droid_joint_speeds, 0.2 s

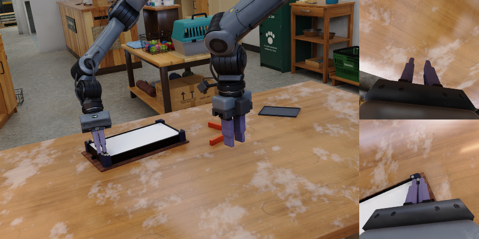R joints 40 30 -71 62 -42 1 -155, 507 -115 54, 15 57 -81, 97 -24 0, 6. L joints 73 60 -119 121 -55 -28 -119, 284 288 152, 0 1 -100, -99 -12 0, 28. Torso joints 577. Base. Camera 886 1075 583, -46 -82 -35, -85 52 -10

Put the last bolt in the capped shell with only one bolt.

[0.01, -0.01, -0.01, -0.02, -0.01, 0.02, -0.02, 0.95, 0.00, 0.00, 0.00, 0.00, 0.00, 0.00, 0.00, 0.71, 0.000, 0.000, 0.000, 0.00]
